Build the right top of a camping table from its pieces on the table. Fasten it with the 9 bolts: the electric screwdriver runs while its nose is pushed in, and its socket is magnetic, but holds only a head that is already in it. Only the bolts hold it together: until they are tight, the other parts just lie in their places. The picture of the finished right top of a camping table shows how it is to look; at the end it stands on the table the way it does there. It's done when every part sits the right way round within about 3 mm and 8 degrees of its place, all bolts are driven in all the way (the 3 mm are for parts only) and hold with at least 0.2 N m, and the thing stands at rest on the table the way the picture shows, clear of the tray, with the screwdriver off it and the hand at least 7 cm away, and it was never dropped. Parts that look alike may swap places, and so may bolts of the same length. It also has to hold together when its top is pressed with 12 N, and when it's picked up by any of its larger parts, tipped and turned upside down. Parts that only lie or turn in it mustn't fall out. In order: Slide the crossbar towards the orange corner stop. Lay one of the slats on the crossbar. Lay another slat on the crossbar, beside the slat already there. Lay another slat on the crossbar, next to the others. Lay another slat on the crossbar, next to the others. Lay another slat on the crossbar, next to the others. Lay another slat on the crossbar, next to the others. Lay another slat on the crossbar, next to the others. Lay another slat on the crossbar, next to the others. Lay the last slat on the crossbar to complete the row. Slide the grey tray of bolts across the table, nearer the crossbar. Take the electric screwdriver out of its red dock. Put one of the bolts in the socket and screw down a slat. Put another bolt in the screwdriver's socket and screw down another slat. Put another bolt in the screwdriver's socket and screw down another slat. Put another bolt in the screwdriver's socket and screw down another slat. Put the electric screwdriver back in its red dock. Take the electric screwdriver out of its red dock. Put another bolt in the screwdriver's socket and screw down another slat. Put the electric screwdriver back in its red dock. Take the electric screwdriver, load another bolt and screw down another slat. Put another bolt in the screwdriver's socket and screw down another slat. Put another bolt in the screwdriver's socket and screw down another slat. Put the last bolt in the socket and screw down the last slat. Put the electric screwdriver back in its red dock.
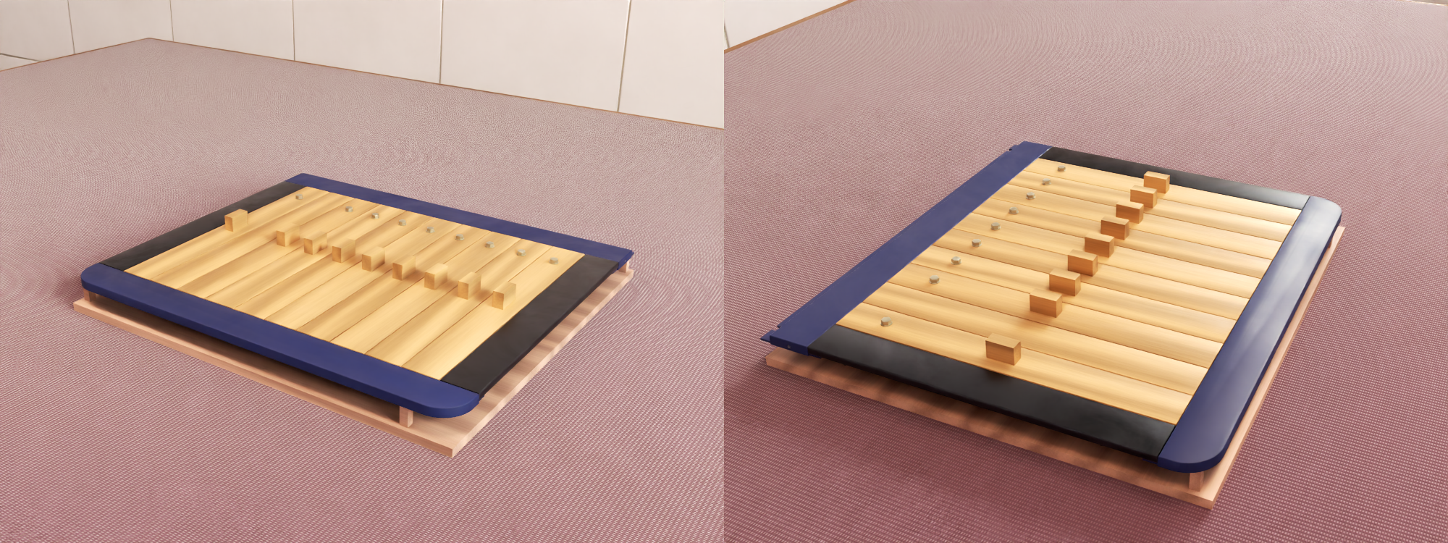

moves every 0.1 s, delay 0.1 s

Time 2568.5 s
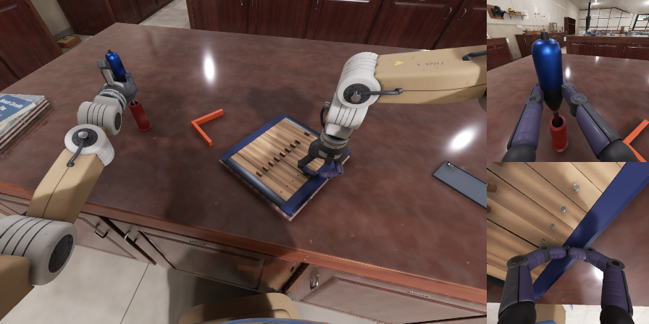C550 R552630343501600502598499478002t500490628i500508628e589536312 L415587403490511599599497510017t500492650i500458657e417588279 E492550

Ri500499501 Lt501448454i499568482
R500500499t500502499i500497499 Lt501448453i499568482
Lt501448454i499568482
Rt500503500i500496499 Lt501448453i499568482
Lt501448454i499568482
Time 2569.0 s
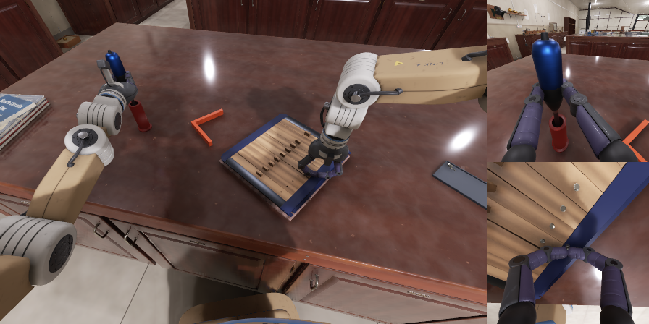C550 R552630343501600502598499478000t500492628i500507628e589537312 L415587403490511599599497510017t500492650i500458657e417588279 E492550

Lt501448453i499568482
Ri500495498 Lt501448454i499568482
Rt500503499 Lt501448453i499568482
R500499499 Lt501448454i499568482
Lt501448453i499568482
Lt501448454i499568482
Ri500494497 Lt501448453i499568482
Lt501448454i499568482
Re501516501 Lt501448453i499568482
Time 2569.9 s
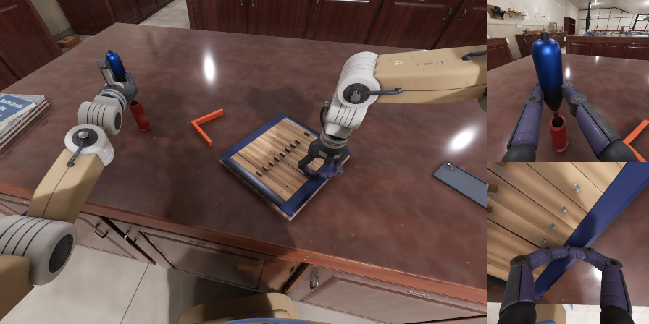C550 R552630343501600502598499478000t500492629i500507629e588536312 L415587403490511599599497510017t500492650i500458657e418588279 E492550

Rt500506497i500490494 Lt501448454i499568482
R502500498t500511492i500483487 Lt501448453i499568482
Rt500515489i500477482e495497501 Lt501448454i499568482
R500499498 Lt501448453i499568482e501498502
Rt500515489e494495502 Lt501448454i499568482
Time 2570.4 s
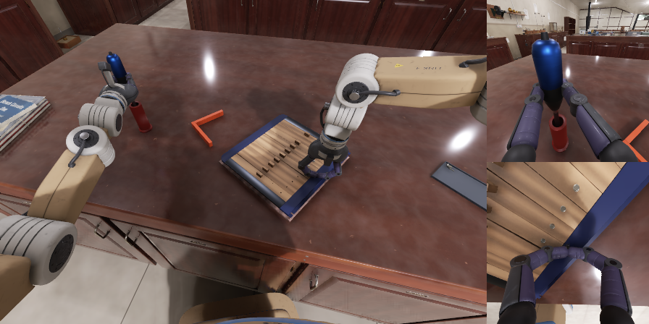C550 R552632344501600502598499478000t500493629i500506629e590542312 L415589404490511599599497510017t500492650i500458657e418589279 E492550

Rt500515489 Lt501448453i499568482e500504503
Rt500512493i500480486 Lt501448454i499568482
Rt500510494i500483488 Lt501448453i499568482
Rt500506497i500488492 Lt501448454i499568482
Rt500504498i500491495 Lt501448453i499568482
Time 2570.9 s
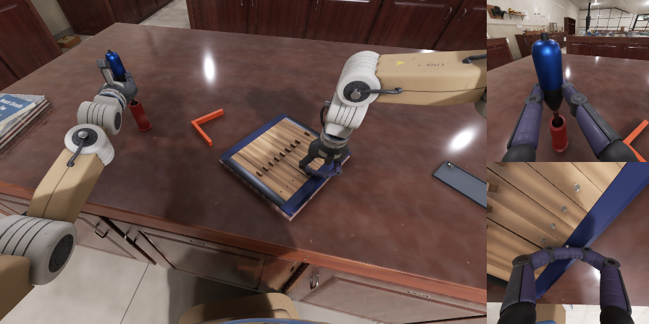C550 R552630343501600502598499479000t500496627i500504628e589539312 L415587403490511599599497510017t500492650i500458657e418588279 E492550

R500498499t500502500i500495497 Lt501448454i499568482
Rt500500501i500498499 Lt501448453i499568482
Lt501448454i499568482
Lt501448453i499568482
R501499498 Lt501448454i499568482
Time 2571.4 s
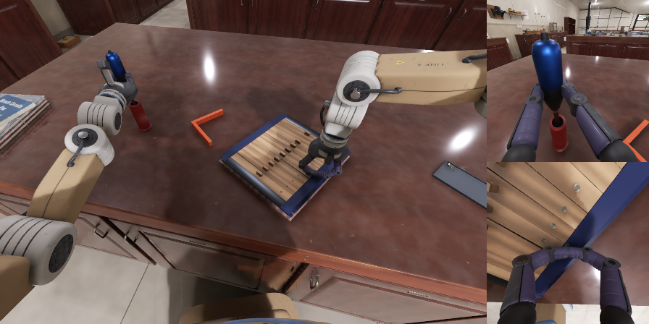C550 R552630343501600502598499479000t500495628i500505629e589539312 L415587403490511599599497510017t500492650i500458657e418588279 E492550

Rt500501500i500496498 Lt501448453i499568482
R500498498t500502500i500495498 Lt501448454i499568482
Ri500496498 Lt501448453i499568482
Rt500501500 Lt501448454i499568482
Lt501448453i499568482
R500498499i500496498 Lt501448454i499568482
Lt501448453i499568482
Lt501448454i499568482
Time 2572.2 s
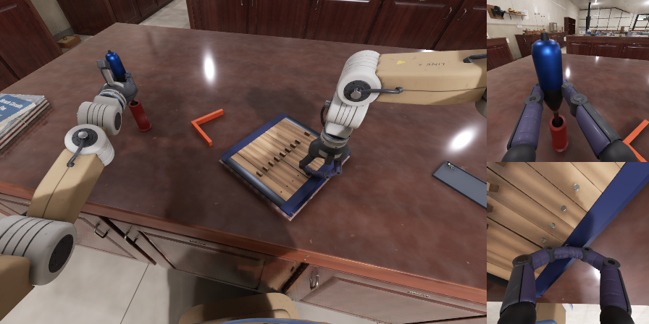C550 R552630343501600502598499478000t500495629i500504630e589538312 L415587403490511599599497510017t500492650i500458657e418588279 E492550

Rt500502499 Lt501448453i499568482
Lt501448454i499568482
Lt501448453i499568482
R500498499 Lt501448454i499568482
Lt501448453i499568482
Lt501448454i499568482
R500498498 Lt501448453i499568482
Lt501448454i499568482
Lt501448453i499568482
R500497499 Lt501448454i499568482
Lt501448453i499568482
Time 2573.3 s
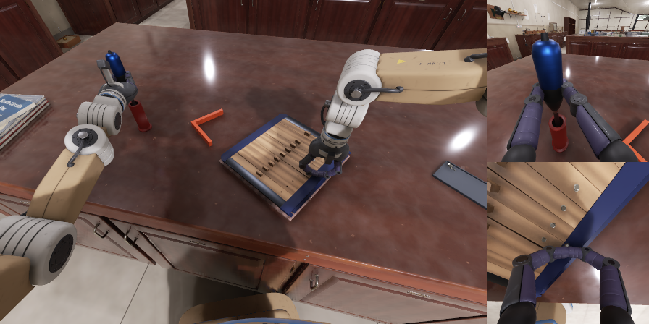C550 R552629343501600502598499478000t500495629i500504630e589538312 L415587403490511599599497510017t500492650i500458657e418588279 E492550

R500496499 Lt501448454i499568482
R500495498 Lt501448453i499568482
R500493498 Lt501448454i499568482
R500493499 Lt501448453i499568482
R500493499 Lt501448454i499568482
